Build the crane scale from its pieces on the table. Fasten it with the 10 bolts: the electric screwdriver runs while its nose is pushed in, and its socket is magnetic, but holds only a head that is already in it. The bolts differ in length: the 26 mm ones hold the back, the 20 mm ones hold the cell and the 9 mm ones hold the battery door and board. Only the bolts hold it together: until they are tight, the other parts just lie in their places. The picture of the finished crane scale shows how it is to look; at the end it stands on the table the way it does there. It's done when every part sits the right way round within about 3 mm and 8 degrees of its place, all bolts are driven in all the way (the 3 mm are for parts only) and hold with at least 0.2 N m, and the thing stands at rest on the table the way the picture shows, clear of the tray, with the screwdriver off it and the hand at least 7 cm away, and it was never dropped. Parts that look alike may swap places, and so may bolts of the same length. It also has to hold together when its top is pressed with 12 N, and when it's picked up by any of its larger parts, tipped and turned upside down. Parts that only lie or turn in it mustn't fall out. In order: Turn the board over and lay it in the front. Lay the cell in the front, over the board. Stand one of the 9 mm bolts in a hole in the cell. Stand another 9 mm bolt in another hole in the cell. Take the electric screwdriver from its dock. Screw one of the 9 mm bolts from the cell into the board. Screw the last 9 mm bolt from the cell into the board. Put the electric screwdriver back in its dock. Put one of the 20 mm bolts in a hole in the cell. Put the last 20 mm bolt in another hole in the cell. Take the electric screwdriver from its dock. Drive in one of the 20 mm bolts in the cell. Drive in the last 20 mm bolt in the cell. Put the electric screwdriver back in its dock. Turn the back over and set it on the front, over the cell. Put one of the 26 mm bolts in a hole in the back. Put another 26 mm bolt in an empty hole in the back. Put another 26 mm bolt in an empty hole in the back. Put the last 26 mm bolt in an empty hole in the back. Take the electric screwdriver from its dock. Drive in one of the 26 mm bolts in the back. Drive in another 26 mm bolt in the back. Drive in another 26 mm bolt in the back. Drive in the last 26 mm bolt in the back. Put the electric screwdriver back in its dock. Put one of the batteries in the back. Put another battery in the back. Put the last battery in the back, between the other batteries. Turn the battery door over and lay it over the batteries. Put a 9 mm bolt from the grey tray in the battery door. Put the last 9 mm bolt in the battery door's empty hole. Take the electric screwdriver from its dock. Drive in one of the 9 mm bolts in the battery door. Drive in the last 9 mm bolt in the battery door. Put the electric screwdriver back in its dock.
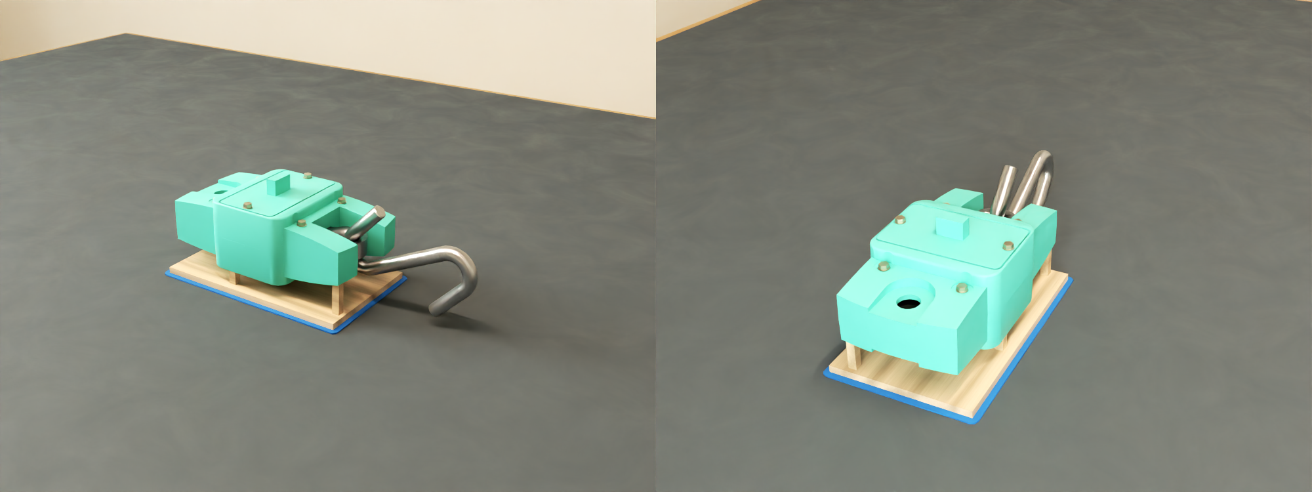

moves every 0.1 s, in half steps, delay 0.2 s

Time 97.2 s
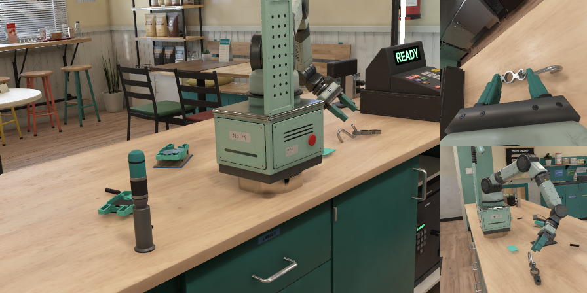C515 R620614772568567470433542439054e564511742

R513500505487476525500
R513502505487474525500
R513504505487474523500
R514504503489474524500
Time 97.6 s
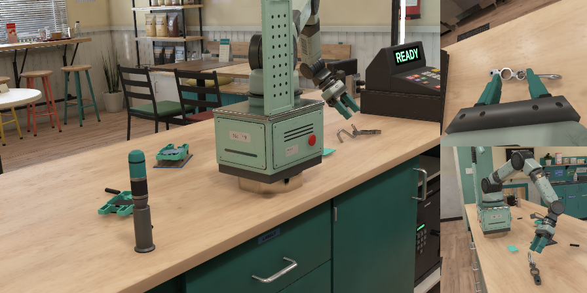C515 R623614773559576474439521424054e572508738

R511504504489472524500
R511504504491472524500
R511506504492472523500
R514506503492472523500
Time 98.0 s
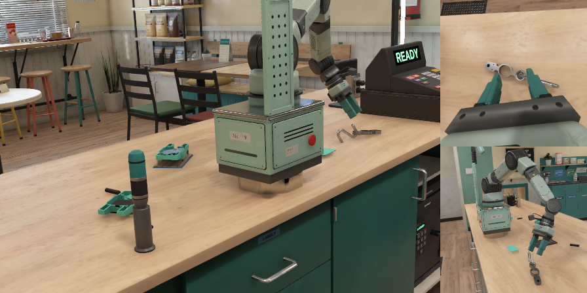C515 R625615774551583477451506413054e580506733

R511506504492470523500
R513506505494470521500
R511506506496470522500
R511508504496470522500e544514471
